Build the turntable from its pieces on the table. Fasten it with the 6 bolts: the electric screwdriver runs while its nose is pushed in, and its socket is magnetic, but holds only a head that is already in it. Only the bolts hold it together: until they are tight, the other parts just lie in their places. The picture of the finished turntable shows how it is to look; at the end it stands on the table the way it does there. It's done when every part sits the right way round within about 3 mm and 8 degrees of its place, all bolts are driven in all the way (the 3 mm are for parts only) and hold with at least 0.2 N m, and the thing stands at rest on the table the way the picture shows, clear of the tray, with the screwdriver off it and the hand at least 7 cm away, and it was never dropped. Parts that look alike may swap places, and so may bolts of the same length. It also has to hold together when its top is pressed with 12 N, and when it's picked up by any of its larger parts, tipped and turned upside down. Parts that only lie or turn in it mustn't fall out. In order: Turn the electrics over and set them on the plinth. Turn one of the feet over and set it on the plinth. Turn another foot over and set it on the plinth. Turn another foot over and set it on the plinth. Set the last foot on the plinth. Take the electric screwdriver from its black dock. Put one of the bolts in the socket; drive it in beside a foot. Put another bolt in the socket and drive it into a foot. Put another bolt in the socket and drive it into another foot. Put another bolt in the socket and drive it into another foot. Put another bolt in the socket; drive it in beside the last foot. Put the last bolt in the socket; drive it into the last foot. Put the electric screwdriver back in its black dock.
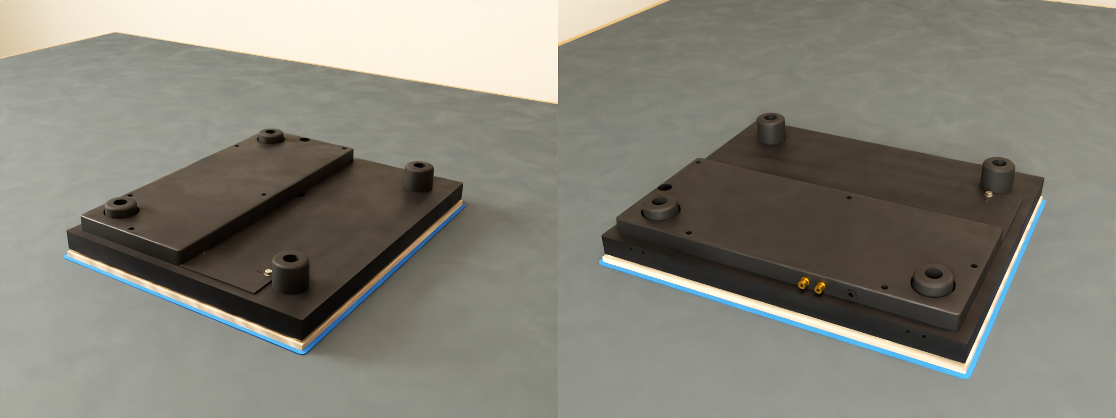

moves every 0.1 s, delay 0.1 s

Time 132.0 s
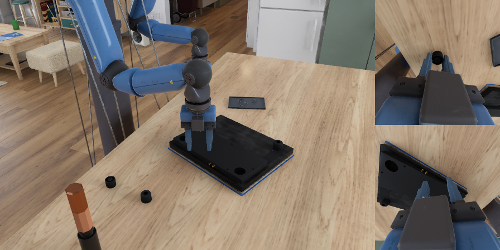C532 R506637443501600504400501508048e442596486 L511652572500600500564500423028e443585614

R508499530516494491500 L500488488496502503500
R511498538521493487500 L501485479492503506500
R513497545526493484500 L502484470488504509500
R512497547529495482500 L504486459484506511500
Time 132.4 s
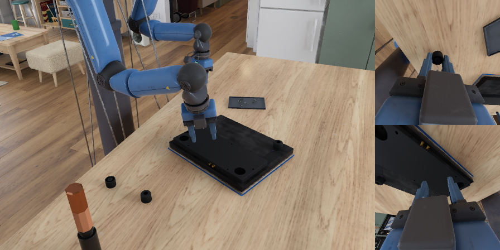C532 R510636457516594530401516500050e439597486 L511646565494599491561497421028e445587612

R510495545530497480500 L505488451480507512500
R508491542531500480500 L507488447475506513500
R506487539532503481500 L509488446472506512500
R504484535532505482500 L512487446471505512500
